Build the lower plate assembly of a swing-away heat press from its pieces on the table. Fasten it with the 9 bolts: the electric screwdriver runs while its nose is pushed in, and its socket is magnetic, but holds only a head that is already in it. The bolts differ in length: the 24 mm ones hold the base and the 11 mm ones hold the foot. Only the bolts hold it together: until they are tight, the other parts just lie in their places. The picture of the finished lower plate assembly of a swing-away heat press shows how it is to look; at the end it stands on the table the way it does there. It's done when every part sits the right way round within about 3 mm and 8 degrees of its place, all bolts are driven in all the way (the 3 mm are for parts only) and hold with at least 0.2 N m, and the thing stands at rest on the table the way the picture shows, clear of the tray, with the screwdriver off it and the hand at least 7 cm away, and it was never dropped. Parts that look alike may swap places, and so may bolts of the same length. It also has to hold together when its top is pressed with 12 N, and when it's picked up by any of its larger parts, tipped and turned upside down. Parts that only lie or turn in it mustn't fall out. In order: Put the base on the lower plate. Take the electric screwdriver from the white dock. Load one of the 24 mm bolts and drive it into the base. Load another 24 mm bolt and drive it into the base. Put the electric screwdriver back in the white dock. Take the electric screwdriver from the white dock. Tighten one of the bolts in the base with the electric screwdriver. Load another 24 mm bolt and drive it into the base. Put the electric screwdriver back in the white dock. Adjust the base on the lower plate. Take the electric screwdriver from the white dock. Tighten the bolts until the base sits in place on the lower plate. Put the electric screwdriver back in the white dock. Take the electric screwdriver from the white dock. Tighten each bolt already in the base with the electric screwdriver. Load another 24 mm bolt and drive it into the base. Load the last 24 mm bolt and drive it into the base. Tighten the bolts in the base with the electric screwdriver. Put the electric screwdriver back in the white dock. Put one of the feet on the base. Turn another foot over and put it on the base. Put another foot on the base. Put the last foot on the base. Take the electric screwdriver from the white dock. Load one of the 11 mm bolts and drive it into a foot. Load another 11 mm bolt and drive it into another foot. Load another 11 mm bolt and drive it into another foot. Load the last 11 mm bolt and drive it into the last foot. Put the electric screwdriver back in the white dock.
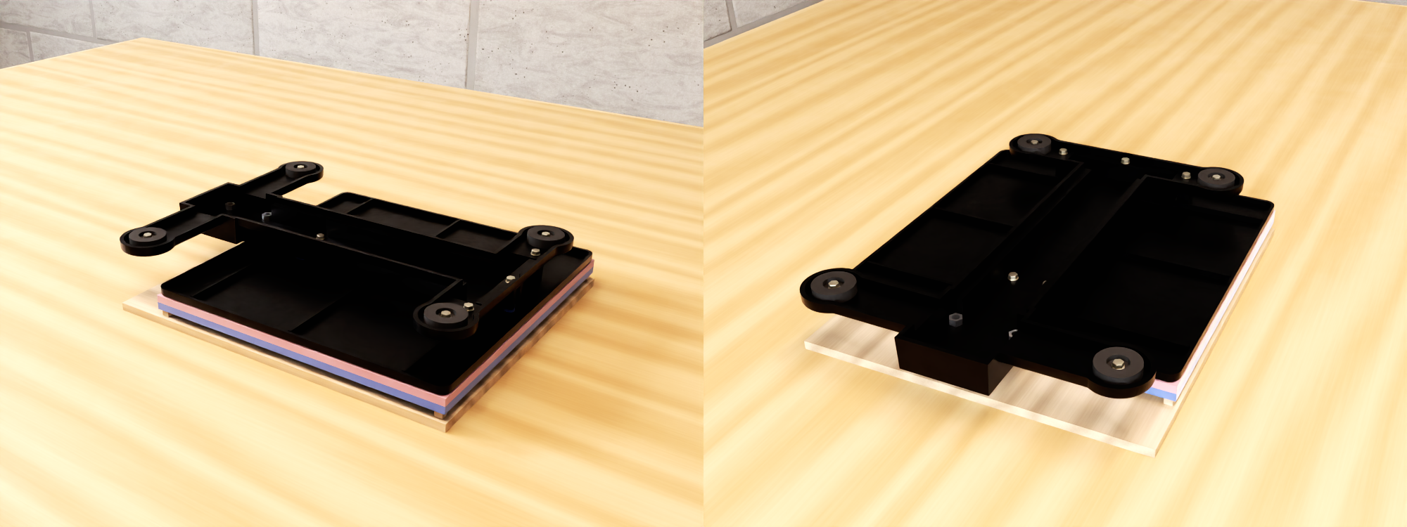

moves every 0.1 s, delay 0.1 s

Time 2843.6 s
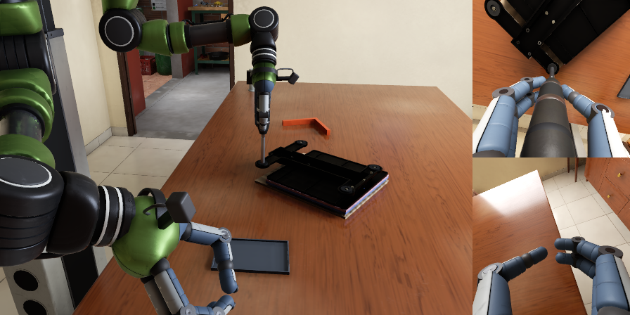C525 R495580331573566483465515408010t500486630i512513631m488513631e414530401 L513586488499600502498501400018t500520645i512484646m488486645e428530505

hold
hold
hold
hold
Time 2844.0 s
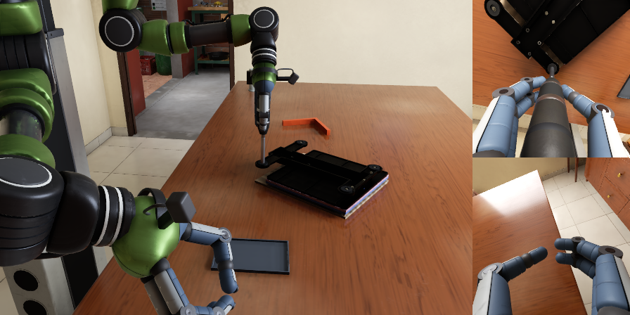C525 R495580331573566483465515408010t500486630i512513631m488513631e414530401 L513586488499600501498501400018t500520645i512484646m488486645e428530505

hold
hold
hold
hold
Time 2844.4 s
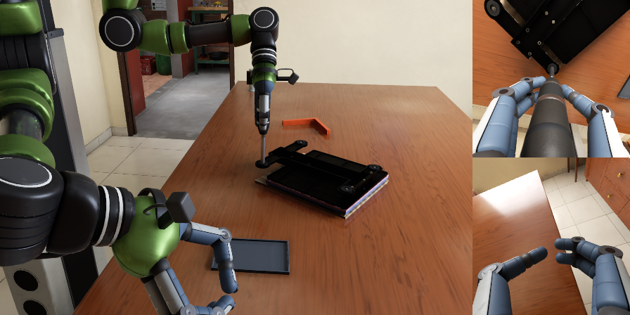C525 R495580331573566483465515408010t500486630i512513631m488513631e414530401 L513586488499600501498501400018t500520645i512484646m488486645e428530505

hold
hold
hold
hold
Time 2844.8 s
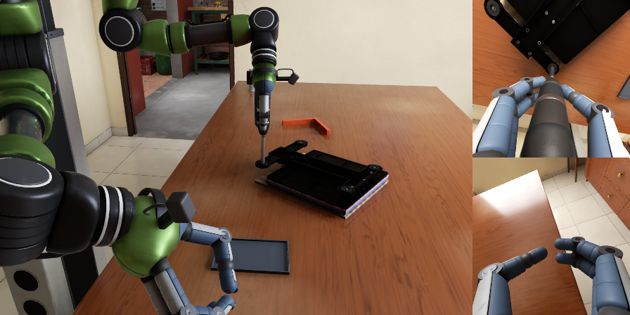C525 R495580331573566483465515408010t500486630i512513631m488513631e414530401 L513586488499600501498501400018t500520645i512483646m488487645e428530505

L499503500
hold
hold
hold
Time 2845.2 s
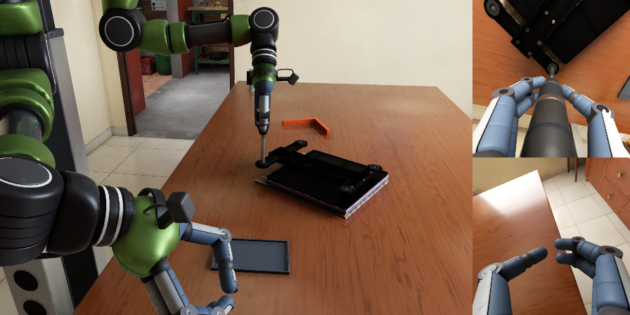C525 R495580331573566483465515408010t500486630i512513631m488513631e414530401 L513587488499600502498502400018t500520645i512483646m488486645e428530505

L498503501
hold
hold
hold
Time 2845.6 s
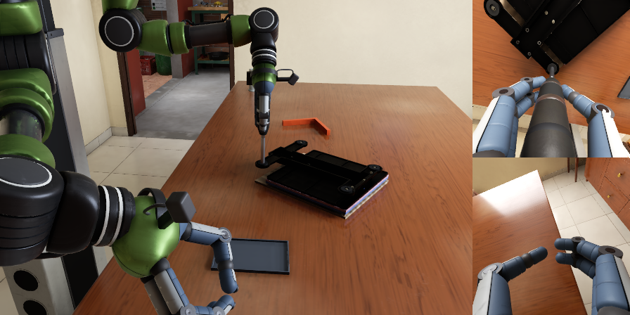C525 R495580331573566483465515408010t500486630i512513631m488513631e414530401 L513587488499600502498502400018t500520645i512484646m488486645e428530505

hold
Lm500520491
hold
hold
